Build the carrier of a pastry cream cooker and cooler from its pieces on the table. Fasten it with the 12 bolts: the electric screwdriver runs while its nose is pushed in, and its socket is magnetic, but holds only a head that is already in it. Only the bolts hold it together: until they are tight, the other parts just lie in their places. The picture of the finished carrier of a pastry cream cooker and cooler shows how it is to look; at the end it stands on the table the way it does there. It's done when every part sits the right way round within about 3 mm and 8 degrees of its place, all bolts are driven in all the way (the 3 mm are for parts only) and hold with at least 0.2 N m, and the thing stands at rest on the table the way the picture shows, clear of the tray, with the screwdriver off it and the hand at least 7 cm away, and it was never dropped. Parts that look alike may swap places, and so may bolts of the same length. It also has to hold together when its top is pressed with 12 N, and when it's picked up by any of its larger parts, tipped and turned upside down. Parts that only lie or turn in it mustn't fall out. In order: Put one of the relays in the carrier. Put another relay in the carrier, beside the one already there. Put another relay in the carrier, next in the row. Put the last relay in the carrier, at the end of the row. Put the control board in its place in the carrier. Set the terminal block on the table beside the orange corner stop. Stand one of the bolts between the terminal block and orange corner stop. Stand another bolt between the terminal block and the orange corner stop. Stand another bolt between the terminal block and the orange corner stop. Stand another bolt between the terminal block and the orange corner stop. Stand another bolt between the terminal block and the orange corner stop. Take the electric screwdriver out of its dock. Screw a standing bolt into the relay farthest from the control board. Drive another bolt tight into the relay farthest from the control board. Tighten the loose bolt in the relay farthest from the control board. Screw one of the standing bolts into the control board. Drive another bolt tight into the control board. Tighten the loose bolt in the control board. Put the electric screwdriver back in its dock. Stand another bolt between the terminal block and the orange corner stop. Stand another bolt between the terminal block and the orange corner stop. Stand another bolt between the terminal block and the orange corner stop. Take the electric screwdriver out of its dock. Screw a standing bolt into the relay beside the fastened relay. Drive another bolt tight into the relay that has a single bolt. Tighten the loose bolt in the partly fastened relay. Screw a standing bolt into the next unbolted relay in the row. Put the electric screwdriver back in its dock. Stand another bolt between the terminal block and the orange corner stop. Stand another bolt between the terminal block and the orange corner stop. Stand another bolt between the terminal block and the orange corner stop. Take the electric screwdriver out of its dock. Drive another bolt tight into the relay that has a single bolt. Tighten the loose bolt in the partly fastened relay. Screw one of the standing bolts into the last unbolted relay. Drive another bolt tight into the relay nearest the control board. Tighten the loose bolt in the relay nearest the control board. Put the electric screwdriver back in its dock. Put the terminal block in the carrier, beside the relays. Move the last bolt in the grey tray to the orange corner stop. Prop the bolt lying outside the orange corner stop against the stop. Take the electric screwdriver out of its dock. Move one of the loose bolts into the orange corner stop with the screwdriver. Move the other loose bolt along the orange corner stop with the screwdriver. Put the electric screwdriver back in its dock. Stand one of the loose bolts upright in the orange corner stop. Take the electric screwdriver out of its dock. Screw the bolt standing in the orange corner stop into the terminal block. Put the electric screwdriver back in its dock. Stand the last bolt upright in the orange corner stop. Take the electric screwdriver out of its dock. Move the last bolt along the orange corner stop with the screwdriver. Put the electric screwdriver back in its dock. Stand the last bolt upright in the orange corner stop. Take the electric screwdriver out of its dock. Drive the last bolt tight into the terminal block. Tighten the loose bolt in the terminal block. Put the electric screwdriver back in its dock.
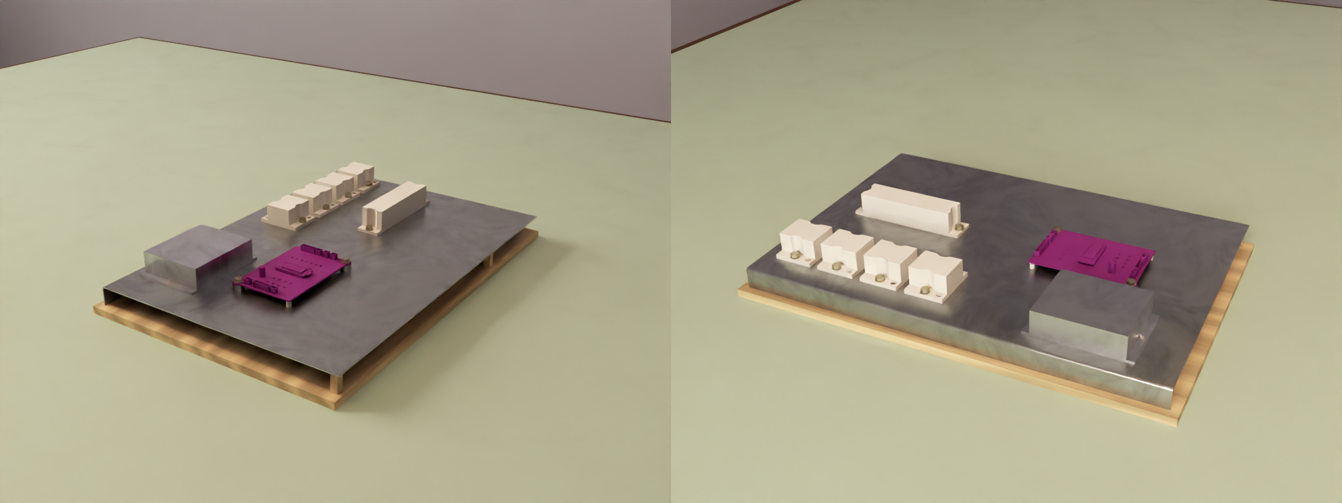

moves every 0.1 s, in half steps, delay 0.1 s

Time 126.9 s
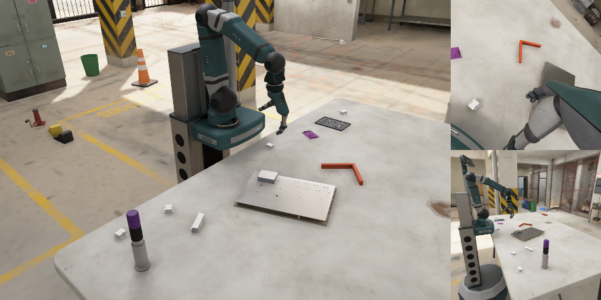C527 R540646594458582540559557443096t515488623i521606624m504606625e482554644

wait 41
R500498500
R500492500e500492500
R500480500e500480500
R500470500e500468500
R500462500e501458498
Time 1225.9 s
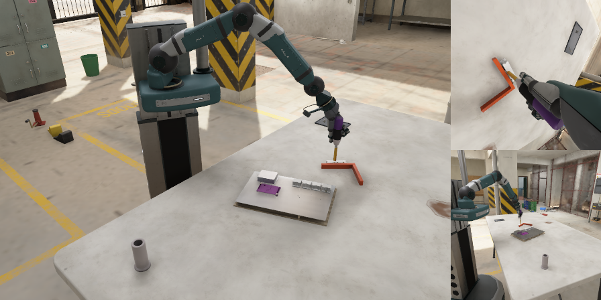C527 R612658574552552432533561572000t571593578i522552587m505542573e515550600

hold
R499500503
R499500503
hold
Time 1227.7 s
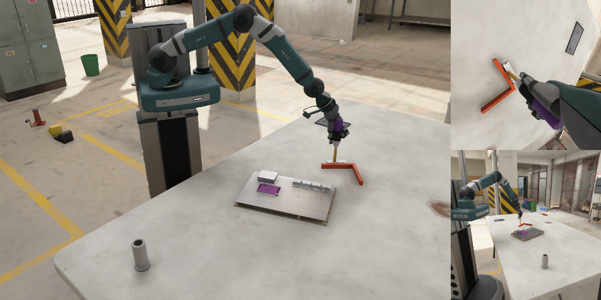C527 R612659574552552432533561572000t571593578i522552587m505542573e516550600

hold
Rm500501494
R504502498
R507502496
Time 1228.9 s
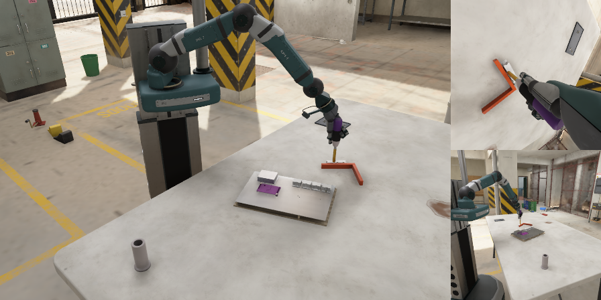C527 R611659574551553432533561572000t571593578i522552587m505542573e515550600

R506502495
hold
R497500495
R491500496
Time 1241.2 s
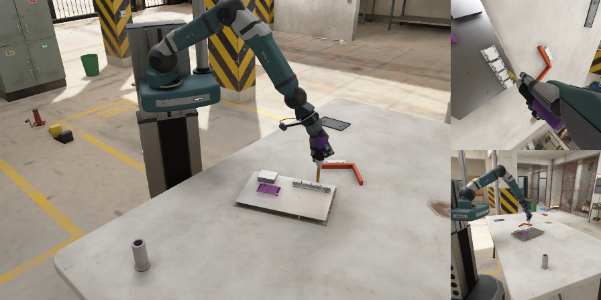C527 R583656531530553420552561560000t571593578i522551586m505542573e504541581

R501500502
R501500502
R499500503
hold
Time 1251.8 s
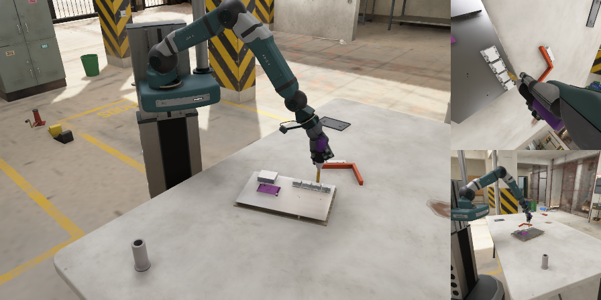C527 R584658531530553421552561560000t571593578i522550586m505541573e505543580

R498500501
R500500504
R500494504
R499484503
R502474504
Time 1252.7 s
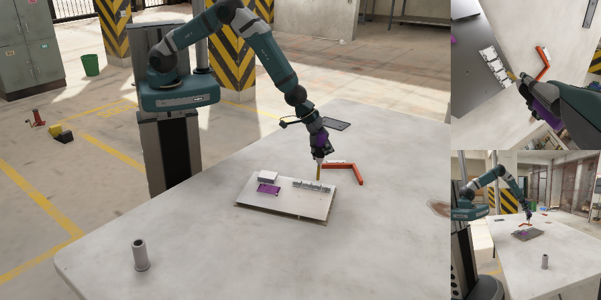C527 R584653532530553421552561560000t571593578i522550586m505541573e503540581

hold
R501496502
hold
R499498503
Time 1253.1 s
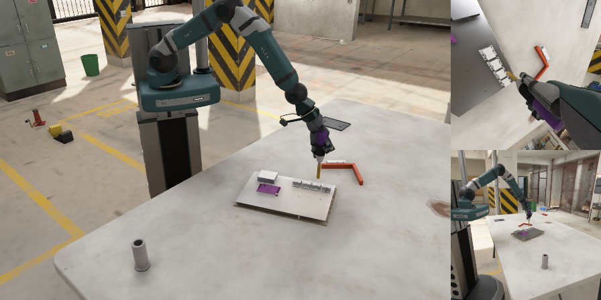C527 R584652531530553421552561560000t571593578i522550586m505541573e503539582

hold
hold
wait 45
R505498509500498500500
R519498528500494500500
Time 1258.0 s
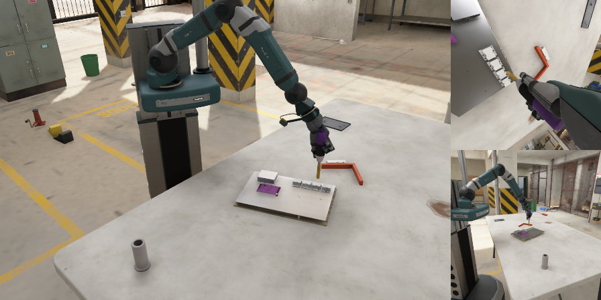C527 R584652532530553421552561560000t571593578i522550586m505541573e503539582

R535500550501490502500
R551502568503486501500
R560502582502484499500
R562504590502484499500
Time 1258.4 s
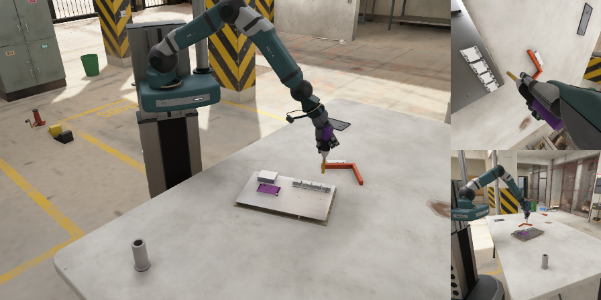C527 R593652543536553423546561564000t571593578i522550586m505541573e506540586

R562504594502482499500
R563502596502482499500
R559502593503484501500
R554502587503486501500
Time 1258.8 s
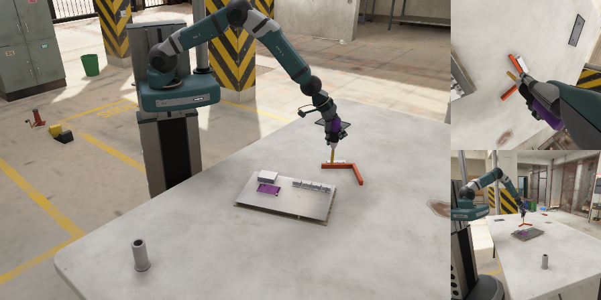C527 R608653564547553429537561570000t571593578i522550586m505541573e512546596

R546504576502486499500
R533510555
R516516532502494499500
R506510515
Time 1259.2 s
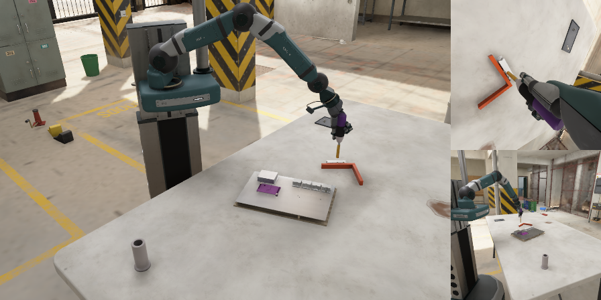C527 R615655575551553433533560573000t571593578i522550586m505541573e515550600

hold
hold
R500498504
hold
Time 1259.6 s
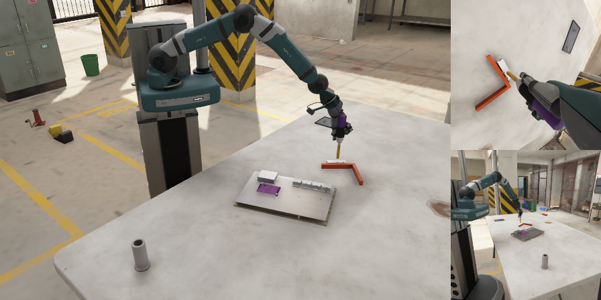C527 R616656576552553433532560573000t571593578i522550586m505541573e516551601

R499498503501500502500
hold
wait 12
R499500498
R498502496
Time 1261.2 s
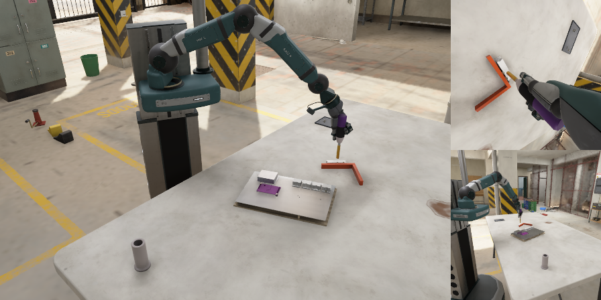C527 R616656576552553433532560573000t571593578i522550586m505541573e516551601

R497504495
R497504495
R498506496502502499500
R497506499
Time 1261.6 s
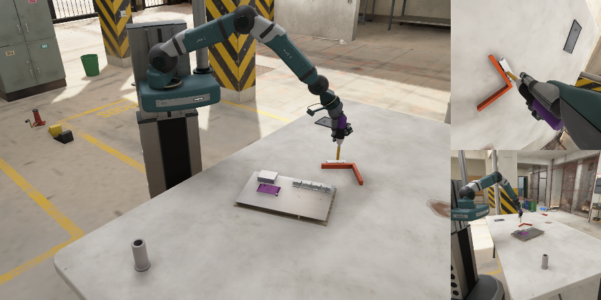C527 R615658575551553433533561573000t571593578i522550586m505541573e516552600

R497506499
R498504501501500502500
R499504503
R499502503
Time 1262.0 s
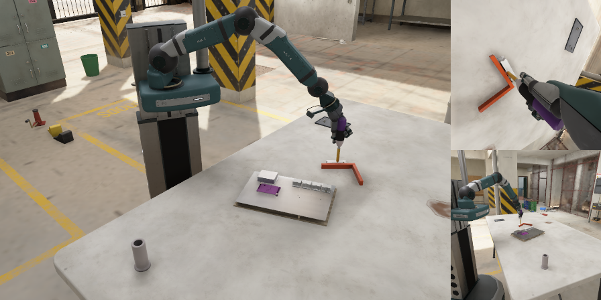C527 R615659574551553432533560573000t571593578i522550586m505541573e517553600

hold
R500502500
hold
hold
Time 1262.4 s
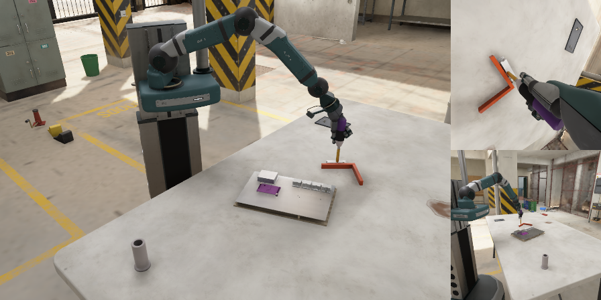C527 R615659574551554433533560573000t571593578i522550586m505541573e517553600

hold
Ri500498494
hold
hold
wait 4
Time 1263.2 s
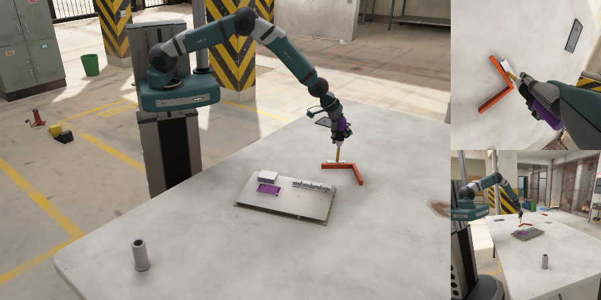C527 R615660575550554433533560573000t571593578i522550586m505541573e517553600

hold
hold
R496500497
R494500496
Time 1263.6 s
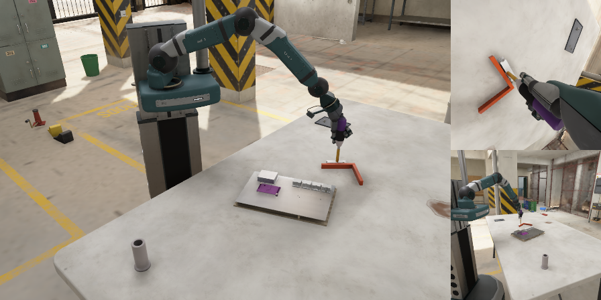C527 R615660575550554433533560573000t571593578i522550586m505541573e517553600

hold
R500502496
R504502495
R509502495
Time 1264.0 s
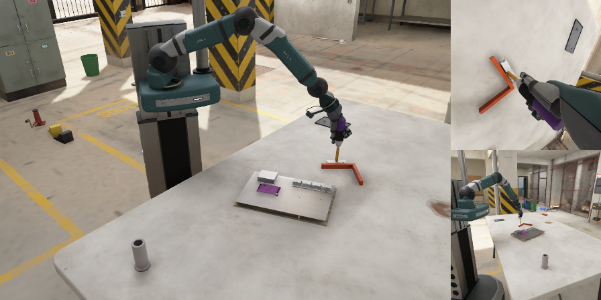C527 R615660574550554433533560573000t571593578i522550586m505541573e517553600

hold
R502502495
R495502494
R492502493499500498500
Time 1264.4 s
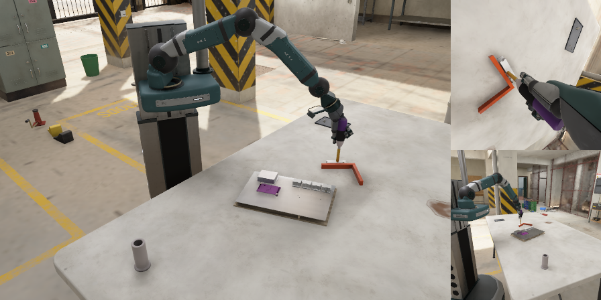C527 R615660574550554433533560573000t571593578i522550586m505541573e517554600

hold
hold
R504502494
R508502494
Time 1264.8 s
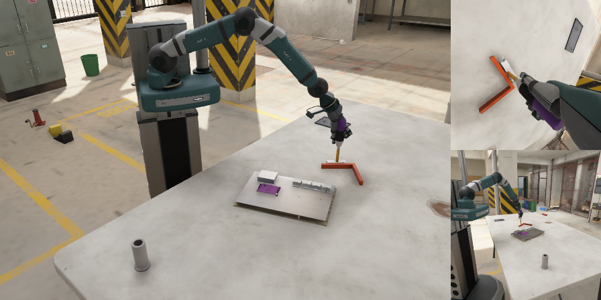C527 R615660574550554432533560573000t571593578i522550586m505541573e517553600

hold
hold
R495500494
R490500494
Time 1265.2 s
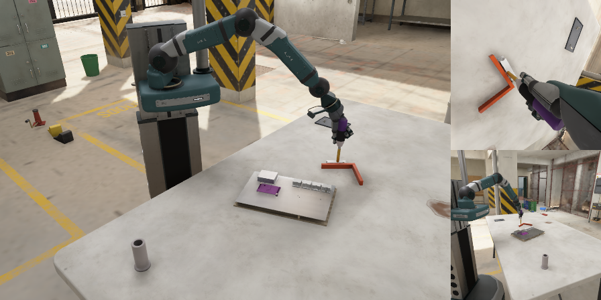C527 R615659574550554432533560573000t571593578i522550586m505541573e517554600

R491502496
R495502496
R504502494
R508500494
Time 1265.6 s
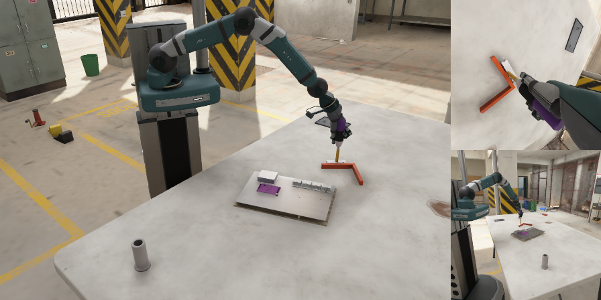C527 R615659574550554432533560573000t571593578i522550586m505541573e517553600

R508500494
R504502494
R495500496
R492498497
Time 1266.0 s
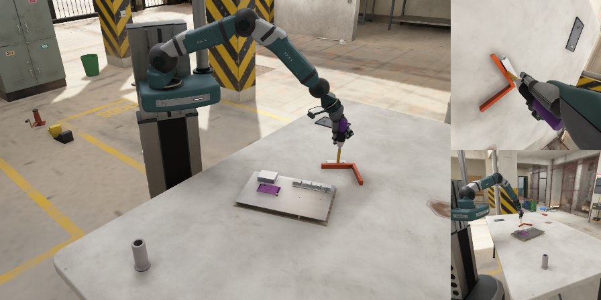C527 R616660573550554432533560572000t571593578i522550586m505541573e517554599

R495500496500500500500
R500500496
hold
R500500496
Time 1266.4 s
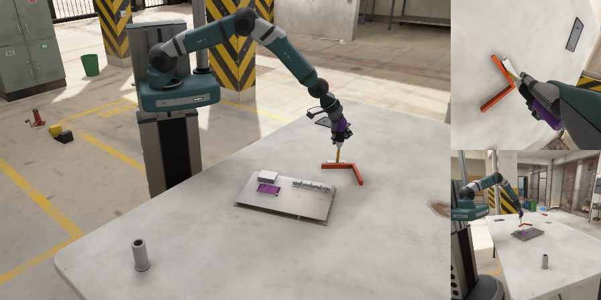C527 R615660573550554432533560572000t571593578i522550586m505541573e517553599

hold
hold
hold
hold
hold
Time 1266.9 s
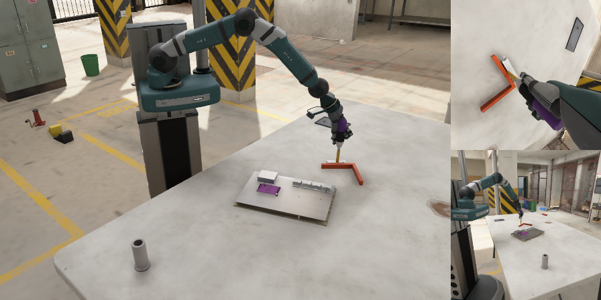C527 R615660573550554432533560572000t571593578i522550586m505541573e517553599

hold
hold
hold
hold
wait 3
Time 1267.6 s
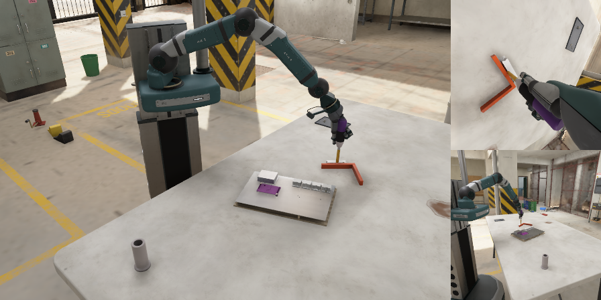C527 R615660573550554432533560572000t571593578i522550586m505541573e517553599

hold
hold
hold
R501502497
R501504497
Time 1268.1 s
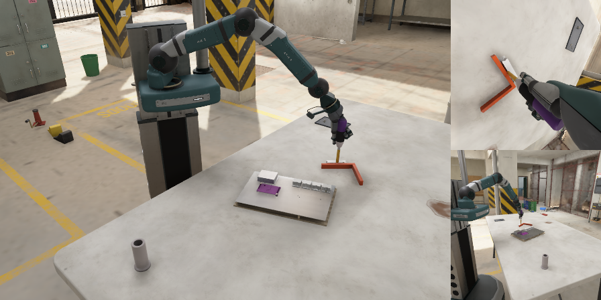C527 R615660573550554432533560572000t571593578i522550586m505541573e517554599

R500508496
R500510496
R500510496
hold
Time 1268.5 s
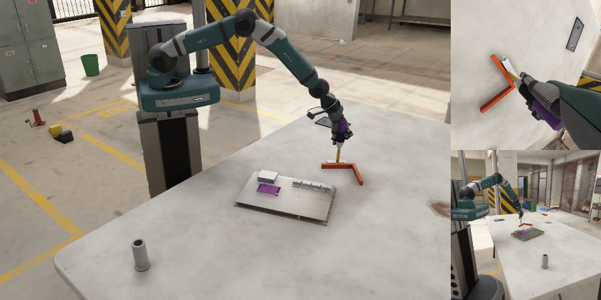C527 R615660573550554432533560573000t571593578i522550586m505541573e517554599

Ri500498494
R497502495
R497498495
R496496497
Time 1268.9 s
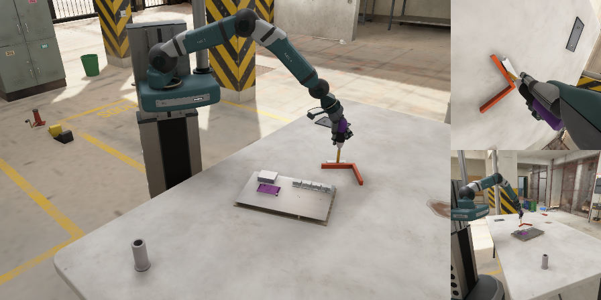C527 R615660573550554432533560573000t571593578i522550586m505541573e517554599

R497494499
R500492500
R500488500
R498486501
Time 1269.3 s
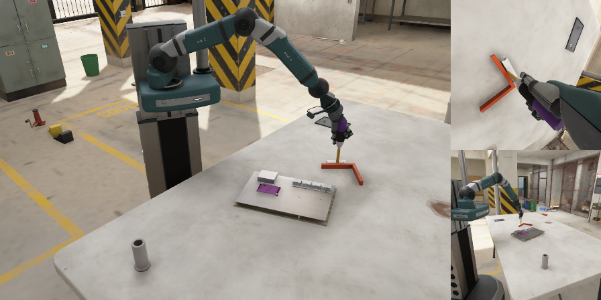C527 R615659573550554432533560572000t571593578i522550586m505541573e517553599

R498486501
R499486503
R498486505
R500482513500498500500
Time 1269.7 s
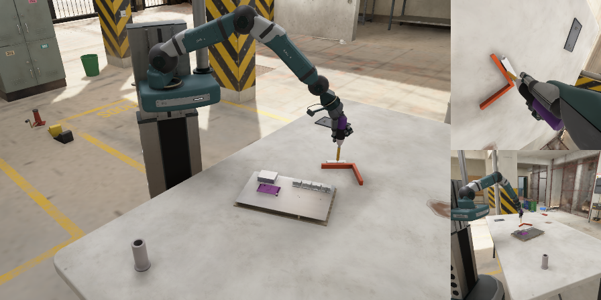C527 R615657573550553432533560572000t571593578i522550586m505541573e516552600

R503482519
R502492513501498502500
R500502504
R501504502
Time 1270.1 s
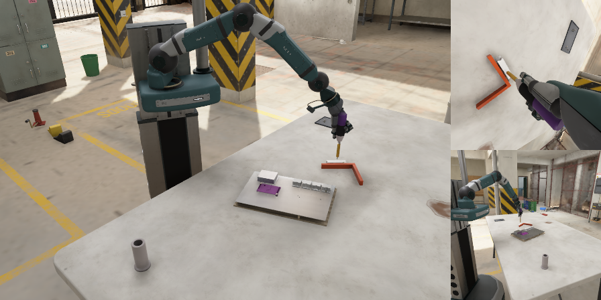C527 R615655576551554433532561573000t571593578i522550586m505541573e515550601

hold
hold
hold
hold
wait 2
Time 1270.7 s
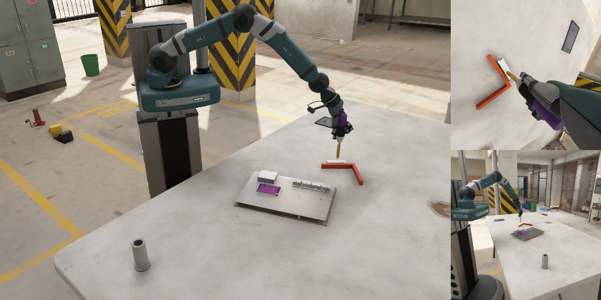C527 R616655575551554433532561573000t571593578i522550586m505541573e516550601

hold
hold
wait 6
R498496501
R494484492502502499500
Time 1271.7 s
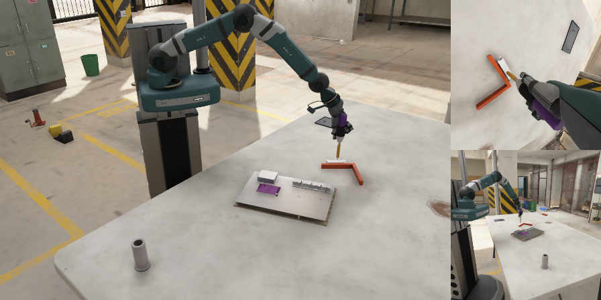C527 R616655575551554433532561573000t571593578i522550586m505541573e516550601

R486468478502504499500
R474458455500508500500
R466458434501512502500
R456472424501514502500
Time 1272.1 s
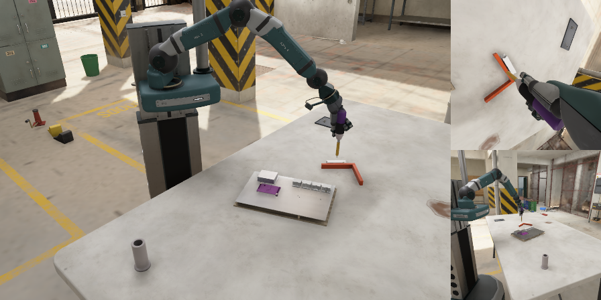C527 R611647566548553430537560571000t571593578i522550586m505541573e512544597

R449486418500516500500
R444496417502516499500
R444502417500516500500
R444500417501516502500
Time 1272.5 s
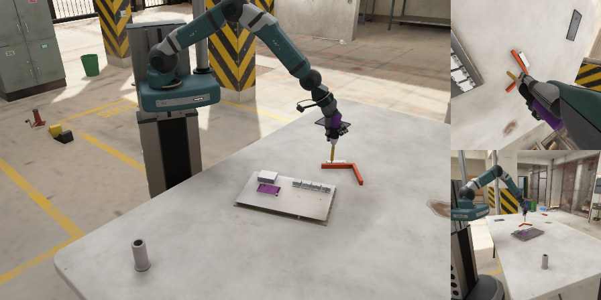C527 R599646548539553425545560566000t571593578i522550586m505541573e507539590

R442496417501518502500
R440500418502518499500
R442510422500516500500
R450522433501514502500
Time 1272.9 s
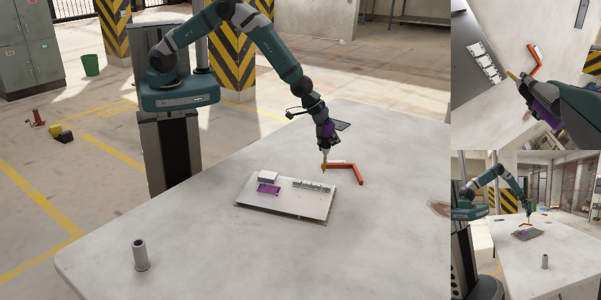C527 R588647533531553421552560561000t571593578i522550586m505541573e503537584

R458532449501512502500
R472532472
R486528489500502500500
R495516498
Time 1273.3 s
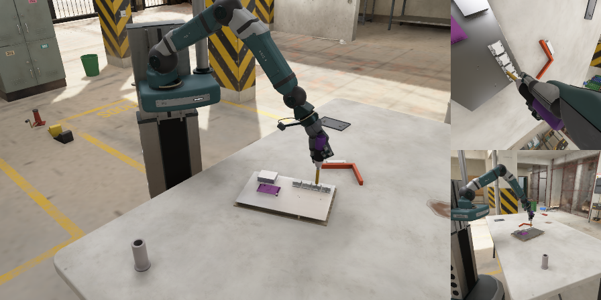C527 R580654523525553419556560557000t571593578i522550586m505541573e502541577

hold
hold
hold
hold
hold
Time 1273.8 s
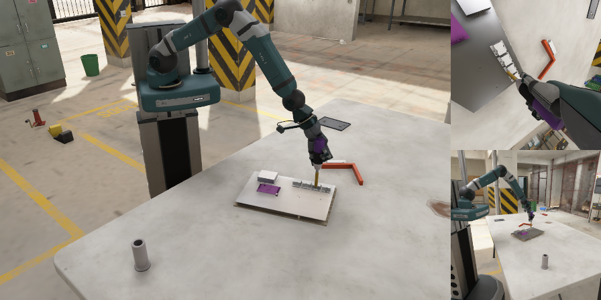C527 R580655523525553419556560557000t571593578i522550586m505541573e502541577

hold
hold
hold
hold
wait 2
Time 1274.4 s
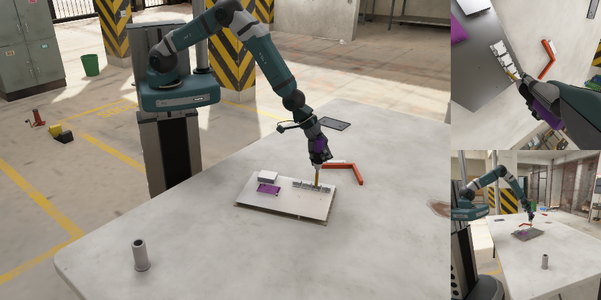C527 R580655523525553419556560557000t571593578i522550586m505541573e502541577

hold
hold
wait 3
R500500504
hold
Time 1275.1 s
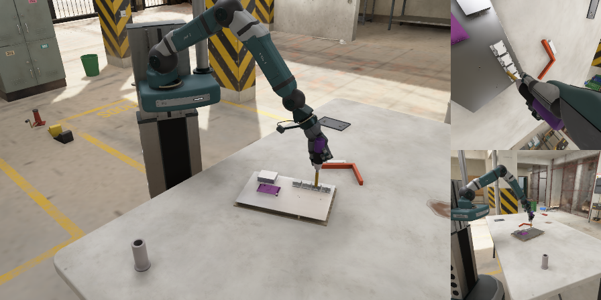C527 R580655523525553419556560557000t571593578i522550586m505541573e502541577

hold
R502498504
R502500504
R501502502
